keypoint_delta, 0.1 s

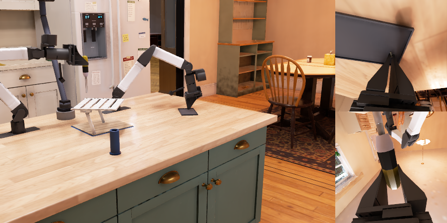R -418 232 1866, 90 8 43, -44 0 90, 27. L 123 531 2142, 21 98 2, -10 0 100, 6. Camera 548, 0 25 97, 100 0 0

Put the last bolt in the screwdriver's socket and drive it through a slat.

R500500500496500509504500491 L503497489490500510503500525
